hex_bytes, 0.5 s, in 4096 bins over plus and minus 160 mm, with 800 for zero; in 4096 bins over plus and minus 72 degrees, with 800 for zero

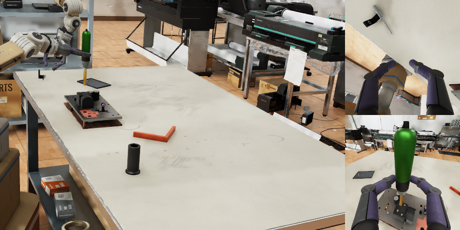R -318 444 1950, 69 26 68, 70 1 -71, 27, tips 0 -21 145, 0 22 146. L -542 602 2329, -39 88 -26, 89 30 -34, 29, tips 0 23 146, 0 -22 147. Base. Camera 1457, 3 33 94, 100 -8 0

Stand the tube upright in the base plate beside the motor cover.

800800800800800800E70800800800800800800A865718BB8B48BCCDCC3C800800800800800800800800800
